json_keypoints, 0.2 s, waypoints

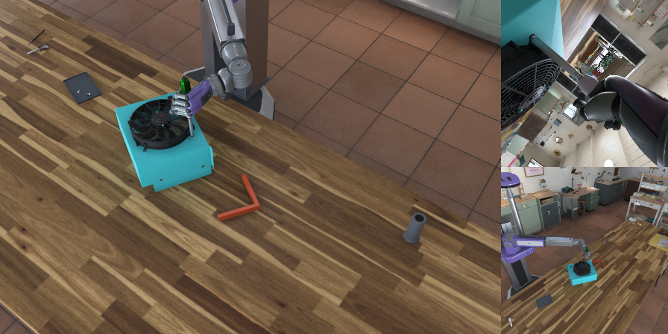R 724 443 266, 43 -90 -10, 89 44 -11, 0, tips 35 64 102, 19 32 74, 5 29 74, -9 26 68, -20 28 64. Base. Camera 1497 1298 1344, -52 -37 -77, -59 81 0
{"arm": {"points": [672.2, 550.4, 277.9, 714.8, 438.3, 266.7, 732.6, 447.1, 264.4], "thumb": [35.2, 64.4, 102.3], "index": [18.8, 32.2, 74.4], "middle": [5.5, 28.9, 73.6], "ring": [-8.5, 25.9, 68.4], "little": [-19.7, 28.4, 64.3]}, "base": [0.0, 0.0, 0.000]}

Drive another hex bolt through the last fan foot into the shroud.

{"arm": {"points": [675.8, 551.5, 274.9, 718.5, 439.3, 264.9, 736.3, 448.1, 262.6], "thumb": [33.9, 66.0, 101.2], "index": [19.1, 31.5, 72.6], "ring": [-8.7, 25.9, 68.1], "little": [-17.0, 28.9, 57.4]}, "base": [0.0, -0.1, 0.000]}
